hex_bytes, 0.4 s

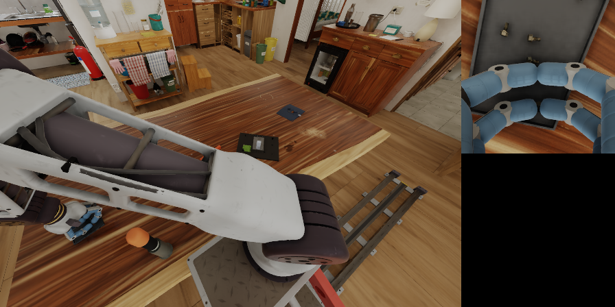R -527 604 175, -10 98 15, 45 -9 89, 0, tips 18 -7 130, 18 7 130, -18 9 130, -18 -9 130. Base. Head -34 50. Camera 1373, 0 77 64, 100 0 0

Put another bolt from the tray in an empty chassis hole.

80E80C7C6800800800FFF800800800800800800800800800800800800800800800800800
